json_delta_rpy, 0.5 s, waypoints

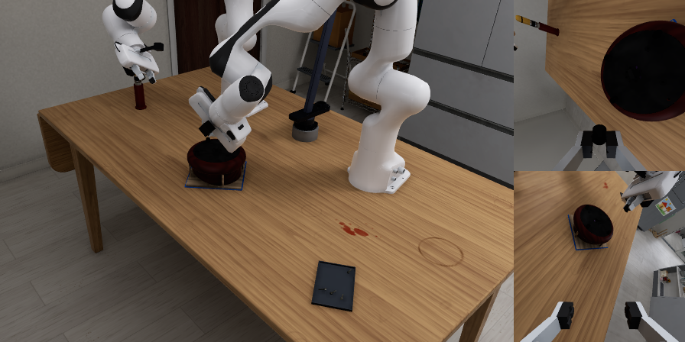R 491 -305 259, 1 77 -63, 77 40 49, 56. L 490 43 202, -1 -71 -70, -27 68 -68, 14. Camera 1236 1090 859, -57 -63 -53, -75 66 3

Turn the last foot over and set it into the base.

{"right": {"position": {"x": -32.2, "y": -114.1, "z": 13.7}, "rotation": {"roll": -23.3, "pitch": -9.9, "yaw": 18.7}}, "left": {"position": {"x": -25.2, "y": 14.9, "z": -24.7}, "rotation": {"roll": 29.0, "pitch": -13.2, "yaw": -38.4}, "grip": 0.12}}
